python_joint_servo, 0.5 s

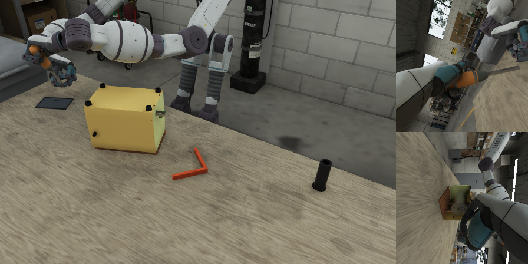R joints 41 45 -24 85 117 -60 -136, 748 -259 157, 72 46 -52, -42 88 20, 0, tips 24 49 133, 28 66 135, 9 54 85. L joints 74 1 -34 60 76 -56 -84, 924 -189 326, 55 -40 -73, 17 91 -37, 0, tips 85 -117 98, 31 -39 87, 7 -40 73. Torso joints 522. Base. Camera 1609 871 856, -71 -39 -58, -48 88 0
right.servo_j([0.709, 0.781, -0.422, 1.487, 2.046, -1.042, -2.382])
right.gripper.move(0.000)
right.move_thumb(0.024, 0.049, 0.133)
right.move_index(0.028, 0.066, 0.135)
right.move_middle(0.009, 0.054, 0.085)
left.servo_j([1.296, 0.026, -0.594, 1.046, 1.326, -0.971, -1.457])
left.gripper.move(0.000)
left.move_thumb(0.085, -0.117, 0.098)
left.move_index(0.031, -0.039, 0.087)
left.move_middle(0.007, -0.040, 0.073)
torso.move(0.522)
base.move(0.000, 0.000, 0.000)

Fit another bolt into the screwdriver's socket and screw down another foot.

right.servo_j([0.725, 0.678, -0.373, 1.462, 2.077, -1.067, -2.661])
right.move_thumb(0.024, 0.054, 0.132)
right.move_index(0.029, 0.061, 0.133)
right.move_middle(0.009, 0.055, 0.082)
left.servo_j([1.295, 0.026, -0.596, 1.044, 1.326, -0.974, -1.452])
left.move_thumb(0.084, -0.118, 0.099)
left.move_index(0.032, -0.040, 0.081)
left.move_middle(0.007, -0.046, 0.069)
torso.move(0.523)
